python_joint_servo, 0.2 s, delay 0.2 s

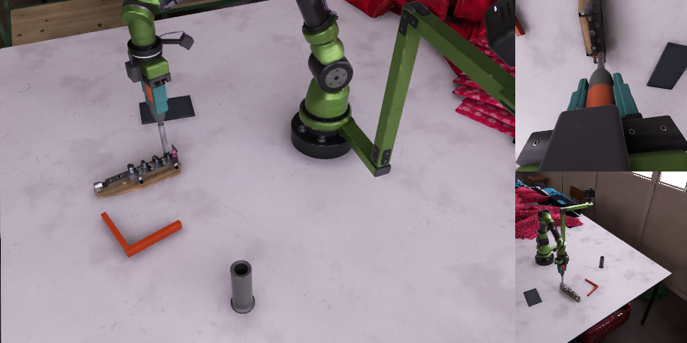R joints 7 17 2 95 -25 81 -43, 409 -42 198, -1 -1 -100, 26 -97 1, 35. Camera 510 875 858, -25 -67 -70, -93 35 -1
arm.servo_j([0.130, 0.289, 0.039, 1.662, -0.429, 1.419, -0.749])
arm.gripper.move(0.035)

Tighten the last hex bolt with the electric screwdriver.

arm.servo_j([0.132, 0.290, 0.040, 1.674, -0.418, 1.399, -0.746])
arm.gripper.move(0.000)
